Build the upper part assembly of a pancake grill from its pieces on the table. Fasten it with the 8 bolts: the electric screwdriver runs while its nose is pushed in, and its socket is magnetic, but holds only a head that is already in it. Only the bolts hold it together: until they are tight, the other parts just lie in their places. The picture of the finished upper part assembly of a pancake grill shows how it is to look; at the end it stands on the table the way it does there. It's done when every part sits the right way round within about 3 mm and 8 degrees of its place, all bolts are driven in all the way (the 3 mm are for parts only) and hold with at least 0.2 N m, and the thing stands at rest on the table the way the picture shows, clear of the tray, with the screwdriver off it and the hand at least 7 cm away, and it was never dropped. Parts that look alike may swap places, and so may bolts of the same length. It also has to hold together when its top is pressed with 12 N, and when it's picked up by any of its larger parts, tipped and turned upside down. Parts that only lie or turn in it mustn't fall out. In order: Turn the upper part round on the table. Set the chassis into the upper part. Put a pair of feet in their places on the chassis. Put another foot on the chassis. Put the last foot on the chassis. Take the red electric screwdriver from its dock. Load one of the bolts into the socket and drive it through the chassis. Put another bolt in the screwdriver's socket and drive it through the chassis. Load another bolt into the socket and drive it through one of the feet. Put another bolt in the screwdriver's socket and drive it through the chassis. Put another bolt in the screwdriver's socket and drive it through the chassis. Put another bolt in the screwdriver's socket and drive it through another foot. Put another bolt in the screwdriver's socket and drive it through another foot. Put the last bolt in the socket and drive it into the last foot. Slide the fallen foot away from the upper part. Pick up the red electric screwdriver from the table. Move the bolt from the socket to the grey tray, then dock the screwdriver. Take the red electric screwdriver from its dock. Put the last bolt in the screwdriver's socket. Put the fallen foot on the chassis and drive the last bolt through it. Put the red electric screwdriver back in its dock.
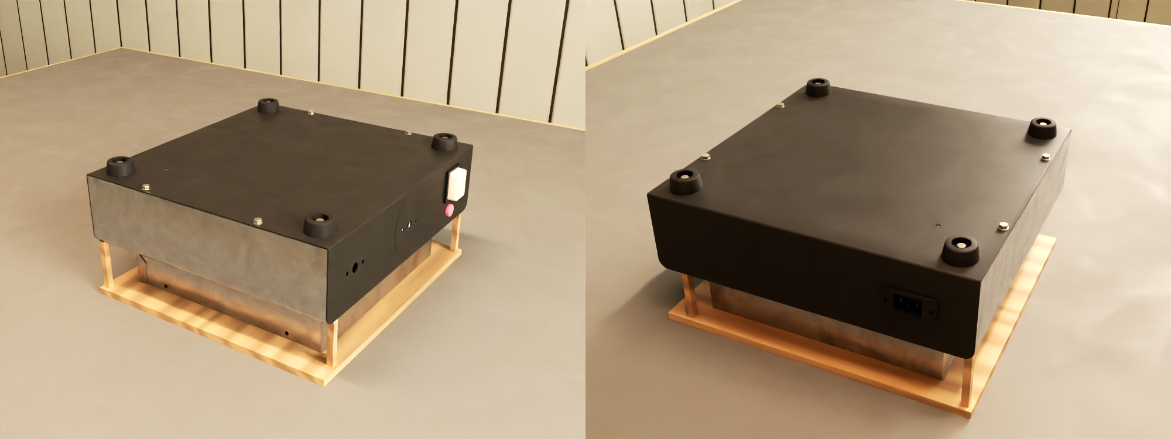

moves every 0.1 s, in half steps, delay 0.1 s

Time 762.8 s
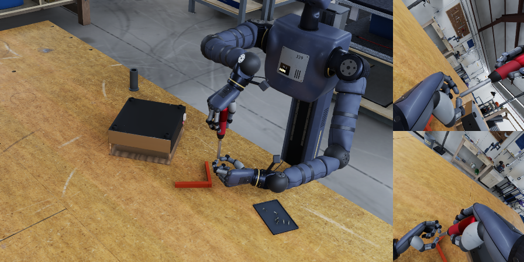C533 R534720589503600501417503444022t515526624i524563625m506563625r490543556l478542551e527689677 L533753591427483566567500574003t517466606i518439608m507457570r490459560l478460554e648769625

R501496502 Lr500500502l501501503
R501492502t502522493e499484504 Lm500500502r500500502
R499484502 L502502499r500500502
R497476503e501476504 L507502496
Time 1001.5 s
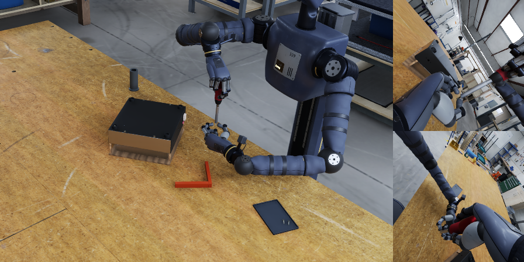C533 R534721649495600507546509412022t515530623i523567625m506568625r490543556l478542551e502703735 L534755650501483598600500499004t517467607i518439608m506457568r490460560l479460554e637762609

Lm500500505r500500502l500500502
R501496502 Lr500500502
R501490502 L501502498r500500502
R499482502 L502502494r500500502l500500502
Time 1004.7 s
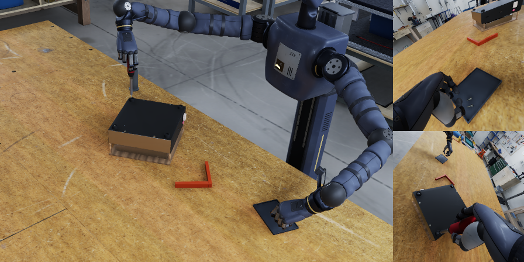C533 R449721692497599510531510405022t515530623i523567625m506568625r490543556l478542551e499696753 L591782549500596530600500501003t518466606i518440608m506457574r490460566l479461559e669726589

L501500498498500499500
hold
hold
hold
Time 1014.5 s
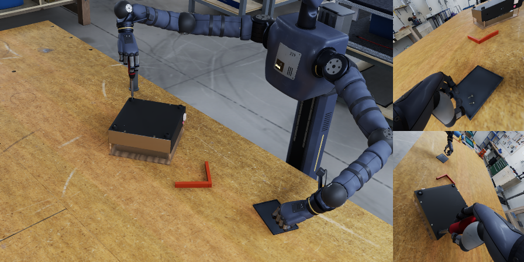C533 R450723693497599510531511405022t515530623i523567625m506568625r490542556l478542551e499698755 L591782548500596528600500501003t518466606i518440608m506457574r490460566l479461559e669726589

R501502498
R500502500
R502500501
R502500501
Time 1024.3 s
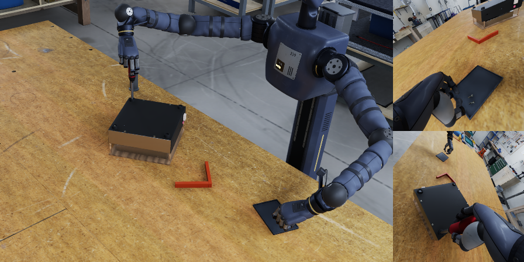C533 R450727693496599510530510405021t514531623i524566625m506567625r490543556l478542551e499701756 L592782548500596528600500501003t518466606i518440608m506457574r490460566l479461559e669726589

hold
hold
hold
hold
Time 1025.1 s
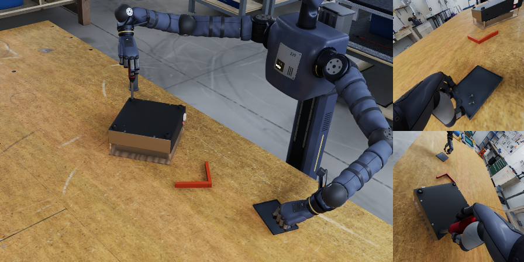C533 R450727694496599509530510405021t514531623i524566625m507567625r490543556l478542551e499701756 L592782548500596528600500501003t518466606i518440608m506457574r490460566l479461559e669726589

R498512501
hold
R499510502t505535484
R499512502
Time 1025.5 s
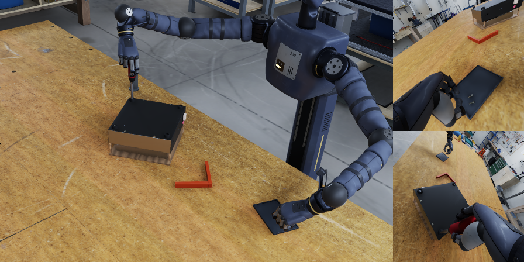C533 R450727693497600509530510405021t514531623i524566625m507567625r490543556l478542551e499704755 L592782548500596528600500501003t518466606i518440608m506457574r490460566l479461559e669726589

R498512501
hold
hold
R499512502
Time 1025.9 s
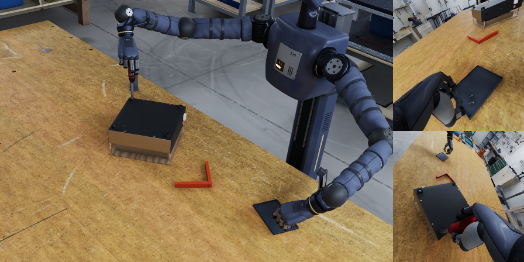C533 R450727693497600509530510405021t515531623i524566625m507567625r490543556l478542551e499704755 L592782548500596528600500501003t518466606i518440608m506457574r490460566l479461559e669726589

hold
hold
hold
hold
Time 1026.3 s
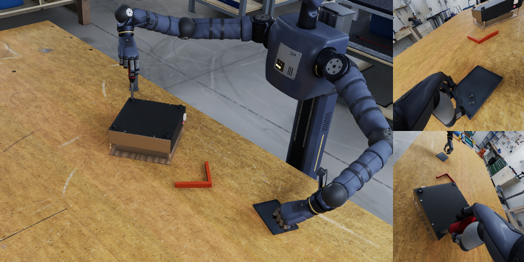C533 R450727694496600509530510405021t515531623i524566625m507567625r490543556l478542551e499704755 L592782548500596528600500501003t518466606i518440608m506457574r490460566l479461559e669726589

hold
R498512501 L499502502
L499508504
L498514506
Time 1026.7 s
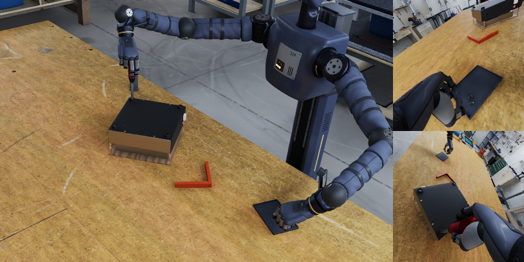C533 R450728694497600509530510405021t515531623i524566625m507567625r490543556l478542551e499704755 L592783548500596528600500501003t518466606i518440608m506457574r490460566l479461559e669726589

L496522507
Rt506535484 L496524507
L498526506
R499512502 L501522504
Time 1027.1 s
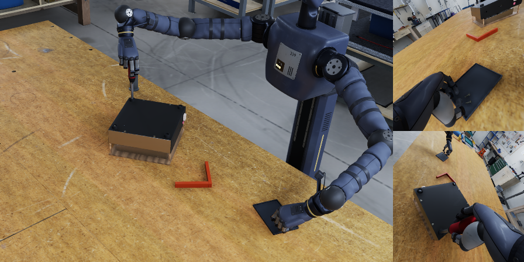C533 R450728694497600509530510405021t515531623i524566625m507567625r490543556l478542551e499704755 L591787550500596528600500501003t518466606i518440608m506457574r490460566l479461559e669727589

L501516504
L500508506
L497504510
L499502512
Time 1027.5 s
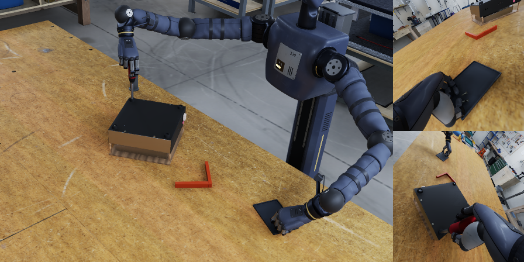C533 R450728694496600509530510405021t515531623i524566625m507567625r490543556l478542551e499704755 L592790551500596528600500501002t518466606i518440608m506457574r490460566l479461559e669729590

Rt509535483 L498502514
R494512498t513535484i497487496m498482493 L498502514t500500501
Rt511535484 L498502514
Rt511535484 L499502512
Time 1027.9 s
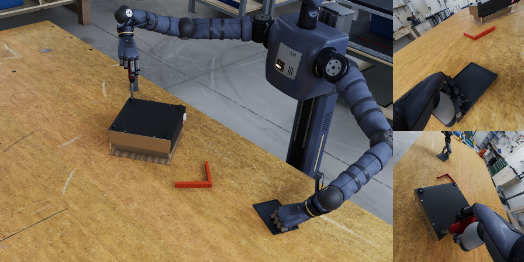C533 R450728694497600510530510405021t512531623i525565625m507568625r490543556l478542551e499704755 L592790554500596528600500501002t517465606i518440607m506457574r490460566l479461559e671728590

L497502510
Rt511534484 Lt500501501
L498502499
R498512501i496485495m499483493 L499502496
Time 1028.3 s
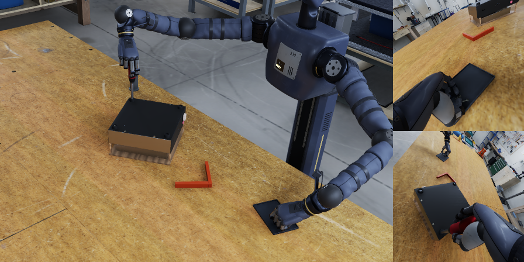C533 R450728694497600509530510405021t513531623i525565625m506568625r490543556l478542551e499704755 L591790555500596528600500501002t518465606i518440607m506457574r490460566l479461559e672727591

L498502493t500502501
L499504496
Rt510535484 L499504498
Rt509535483i498483494
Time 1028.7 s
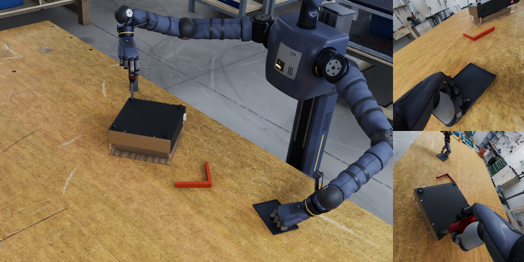C533 R450728694497600509530510405021t516531623i523566625m505567625r490543556l478542551e499704755 L591790555500596528600500501002t518465606i518440607m506457574r490460566l479461559e672728591

Rt507535483i498482494m500484494 Lt499502502i500500501
L500506500t498502502
Rt506535483
Rt505535483 L500506500
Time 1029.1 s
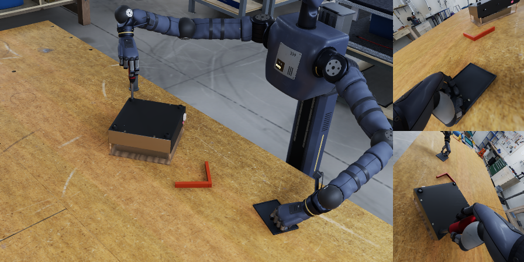C533 R450728694496600509530510405021t517531623i524566625m505567625r490543556l478542551e499704755 L591790555500596528600500501002t518465606i518440608m506457574r490460566l479461559e672728591

hold
Lt498497501i500505500
Lt499496500
Li500505500
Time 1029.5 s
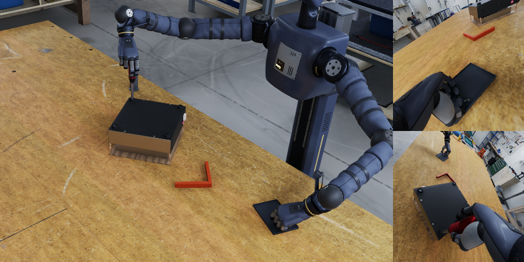C533 R450728694496600509530509405021t517531623i524566625m505567625r490543556l478542551e499704755 L591790555500596528600500501000t518464606i518443608m506457574r490460566l479461559e672728591

Rt505535483 Li501505500
hold
Rt504535483 Lt500499500
Lt500502500i499500500
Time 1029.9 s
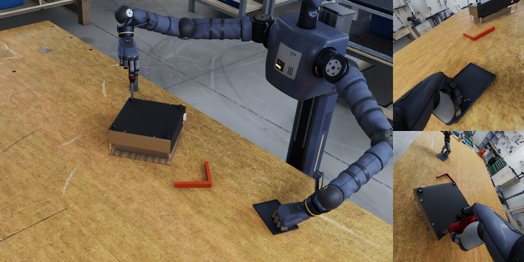C533 R450728694496600509530510405021t517531623i524566625m505567625r490543556l478542551e499704755 L591790554500596528600500501000t518461606i519448608m506457574r490460566l479461559e672728591

Lt500498499i500503499m500500499r500500499l500500499
Lt501494497i501506497m500500497r500500497l500500497
Lt501492496i502508496
L500504500m500500497r500500497
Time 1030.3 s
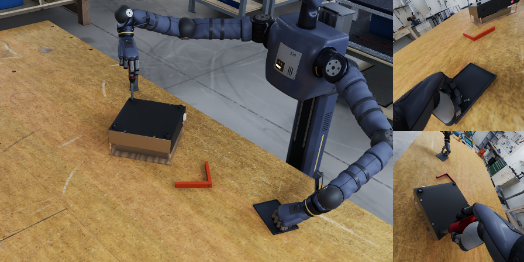C533 R450728694497600509530509405021t517531623i524566625m505567625r490543556l478542551e499704755 L591790554500596528600500501000t518461606i519449607m506457572r490460564l479461558e672728591

Lt501491495i502508495m500500497r500500497l501500498
L500502500m500500497l501499498
Rt504535484 L500496500m500500497r500500497l500499498
L500492500t501491496m500500497r500500497l500500498
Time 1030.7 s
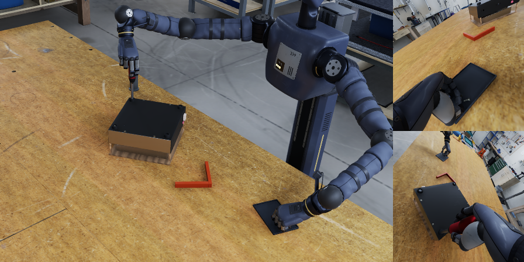C533 R450728694497600509530510405021t517531623i524566625m505567625r490543556l478542551e499704755 L591790554500596528600500501000t518461606i519449607m507457569r490460561l479460555e672728591

L498484499m500500497l500500498
L498480499m500500497r500499497l500500498
Rt503535484 L498484499m500500497l500499498
L498490499m500499498
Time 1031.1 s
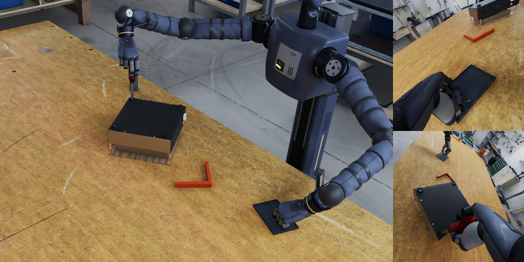C533 R450728694497600509530510405021t516531623i524566625m505567625r490543556l478542551e499704755 L592787554500596528600500501000t518461606i519449608m507456565r490459558l479460552e673726590

L498494499r499499499l500499499
Lm500499499
Lr499498499
hold
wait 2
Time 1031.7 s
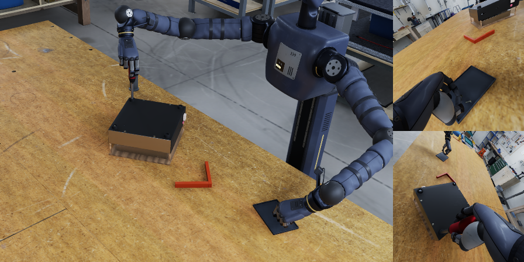C533 R450728694497600509530510405021t516531623i524566625m505567625r490543556l478542551e499704755 L592786554500596528600500501000t518461606i519449608m507455563r490457556l478458551e673726590

Rt502528488i498486495m500487495
R498508501t501511497i499494499m500495499
R498504501t500499500i500501500m500501500
R499500498t500498500i500502500m500502500
R498498493t500497500i500503500m500503500
R498498493t500497500i500504500m500504500
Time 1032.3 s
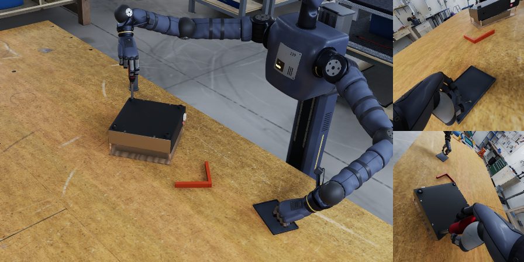C533 R450727693497600509530510405026t516528624i524568625m505569625r490543556l478542551e499704755 L592786554500596528600500501000t518461606i519449608m507455563r490457556l478458551e673726590

R498500493m500503500
Rt500498500i500501500m500500499
Ri500499500m500499500
Rt500497501i500497500m501498500r500498510l501497508
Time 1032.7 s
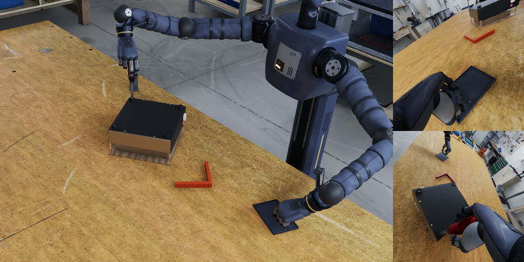C533 R450727692497599510530510405031t516525624i524571625m505571625r490543556l478542551e499703753 L591786554500596528600500501000t518461606i519449608m507455563r490457556l478458551e673726590

Ri500490500m501491501l501497509
Rt500504500i500499500m501499500l500499507
Rt501513497i499498499m500498498r499500500l500501500
Rt501521494i499495497m500496496r500500497
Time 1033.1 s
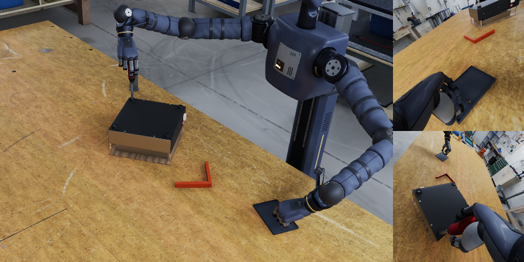C533 R450727692497599510530510405028t516525624i524567625m506567625r490541566l479539559e499703753 L591786554500596528600500501000t518461606i519449608m507455563r490457556l478458551e673726590

Rt501519494i499493498m499494497l501500497
Rt501519494i499491498m500492498r500500497l501500498
Rr500500497l500500498
Rm500493498l500500498
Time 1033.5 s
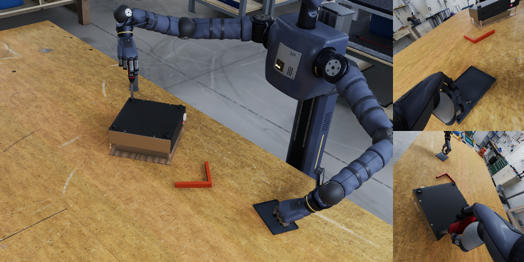C533 R450727692497599510530511405022t515529623i524566625m506566624r490540562l479540556e499703753 L591786554500596528600500501000t518461606i519449608m507455563r490457556l478458551e673726590

Rr500500497l500500498
Rt502519494l500501498
Rr500501497l500501498
Rl500501498 Lt500492495
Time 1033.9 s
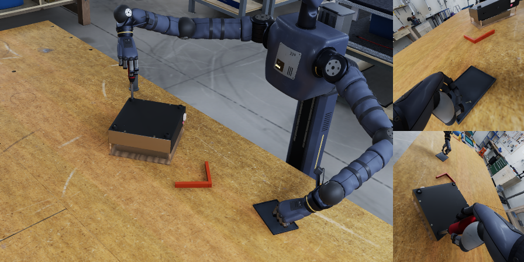C533 R450727692497599510530511405022t515529623i524566625m506566624r490540559l479540553e499703753 L591786554500596528600500501000t518461606i519449608m507455563r490457556l478458551e673726590

Rr500501498
Rr500501499l500501499
Rl500501499
Rr499501499
Rr499501499
hold
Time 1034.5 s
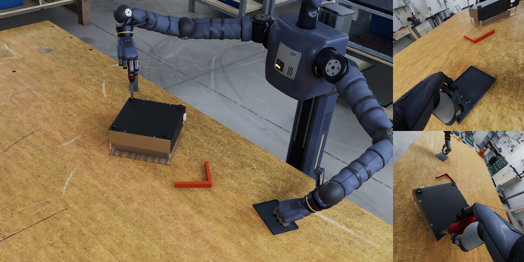C533 R450727692497599510530511405022t515529623i524566625m506566624r490542556l478542551e499703753 L591786554500596528600500501000t518461606i519449608m507455563r490457556l478458551e673726590

hold
hold
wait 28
R500500500 L496498505502500501500t501490494i503511493
R500496500 L490496514506500500500t501489493i503511492
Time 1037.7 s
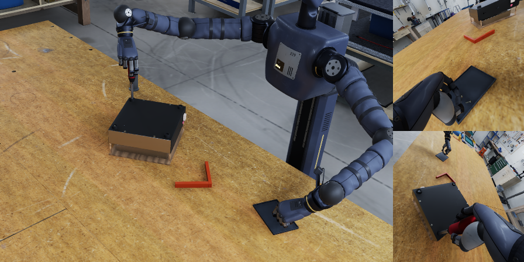C533 R450727692497599510530511405022t516529623i524566625m506566624r490543556l478542551e499703753 L591786554500596528600500501000t518461606i519449608m507455563r490457556l478458551e673726590

R502492501 L480492528513500499500
R502486501 L472486542521502500500
R502476501 L464482556527502499500
R502466499 L457480567531502500500
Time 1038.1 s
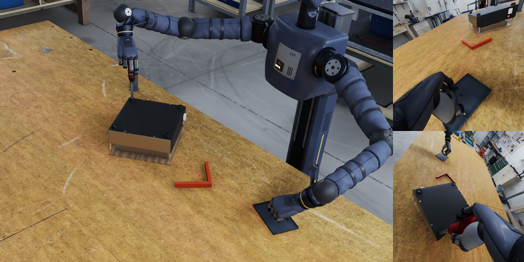C533 R449726692497599510530511405022t516529623i524566625m506566624r490543556l478542551e499703753 L586784562500592539600499500000t518461606i519449608m507455563r490457556l478458551e671727590

R507464496500498500500 L453480574535500499500
R515462490 L451480574537500500500e469518498
R530468481500496500500 L451480572535502499500
R551472474500492500500 L453480574535502499500
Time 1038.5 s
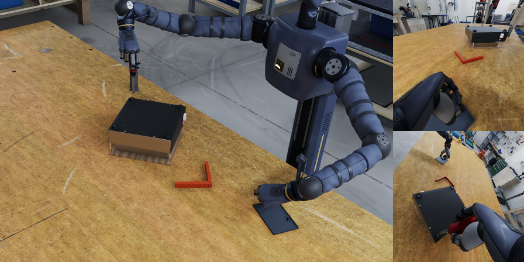C533 R452718691497599510531510405022t516529623i524566625m506566624r490543556l478542551e499699751 L576779578501579561600499500000t518461606i519449608m507455563r490457556l478458551e665731590

R568482465500490500500 L452478576535502499500
R576492457500488500500e501518504 L452478578537502500500
R582498450499486498500 L449480579537500500500
R582498450499486498500 L450480577536500497500
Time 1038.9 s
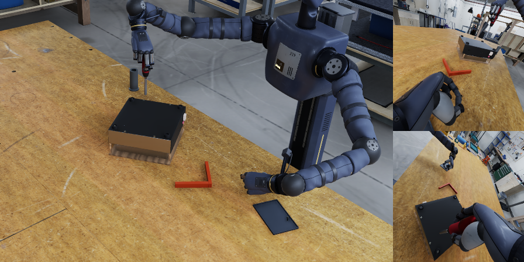C533 R466716683496599510538511408022t516529623i524566625m506566624r490543556l478542551e499702752 L565774595503560580600499498000t518461606i519449608m507455563r490457556l478458551e658737591

R584496451501486498500 L452480576536502497500
R586494453500486500500 L454478577535502499500e469528516
R586494451498486499500 L454480577535500499500
R584494451499488498500 L452480576535500499500
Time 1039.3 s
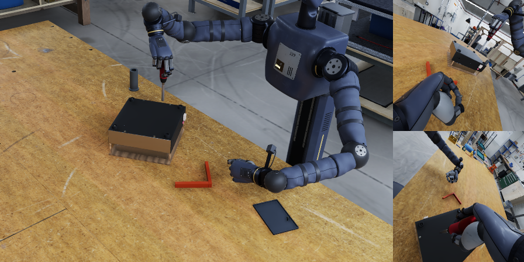C533 R484715672495599509548510413022t516529623i524566625m506566624r490543556l478542551e500705748 L555768612504537593600498496000t518461606i519449608m507455563r490457556l478458551e651744594

R585494449501488498500 L450480576537500500500
R582496450500486500500 L452480576535500499500
R582496452498486499500e506500462 L454480578535502499500e463536529
R584498452499486498500 L453480580535502499500
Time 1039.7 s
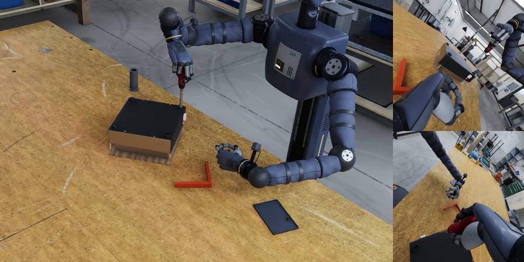C533 R502715661494600508556510418022t516529623i524566625m506566624r490543556l478542551e501707740 L544763629505511599600499495000t518461606i519449608m507455563r490457556l478458551e643752600

R584500452501486498500 L455480573534500499500
R584498452500486500500 L462482564529500500500
R579498453500488500500 L472486548521500500500
R576502459498488499500 L481490532515500500500
